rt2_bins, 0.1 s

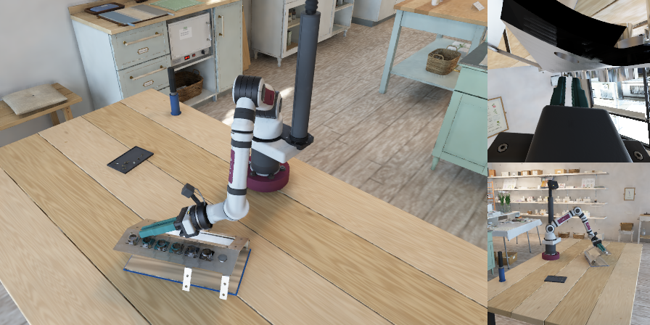R 503 24 128, 65 -69 -33, 76 60 25, 9. Camera 838 678 850, -59 -55 -59, -68 73 0

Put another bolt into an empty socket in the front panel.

0 126 127 132 128 128 128 225
